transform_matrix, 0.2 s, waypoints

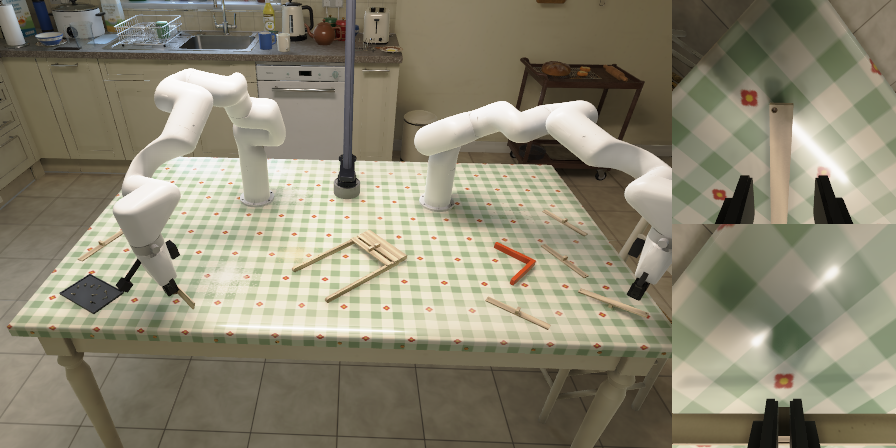R 612 -460 63, -12 10 -99, -69 -72 1, 7. L 603 755 101, -2 -2 -100, 74 -67 0, 38. Camera 1507 12 891, -82 -3 -57, -4 100 1
right matrix: 0.713 -0.692 -0.117 0.612 -0.685 -0.722 0.099 -0.460 -0.153 0.010 -0.988 0.063; gripper: 0.007
left matrix: 0.674 0.739 -0.019 0.603 0.739 -0.674 -0.021 0.755 -0.028 0.000 -1.000 0.101; gripper: 0.038

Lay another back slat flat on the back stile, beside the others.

right matrix: 0.620 -0.783 0.056 0.604 -0.777 -0.622 -0.091 -0.457 0.106 0.013 -0.994 0.063; gripper: 0.000
left matrix: 0.674 0.739 -0.026 0.603 0.738 -0.674 -0.024 0.755 -0.035 -0.003 -0.999 0.089; gripper: 0.037
